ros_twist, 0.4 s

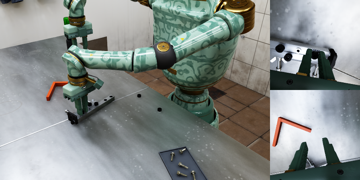R 477 -250 162, -1 0 -100, -100 0 1, 34. L 612 -5 40, 0 0 -100, 97 24 0, 16. Base. Camera 951 760 613, -52 -68 -51, -79 61 0

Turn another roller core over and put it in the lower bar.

right_twist: {linear: {x: 0.000, y: 0.000, z: 0.000}, angular: {x: 0.00, y: 0.00, z: 0.00}}
right_gripper: {position: 0.034}
left_twist: {linear: {x: 0.001, y: 0.000, z: 0.000}, angular: {x: 0.00, y: 0.00, z: 0.00}}
left_gripper: {position: 0.031}
cmd_vel: {linear: {x: 0.000, y: 0.000}, angular: {z: 0.000}}
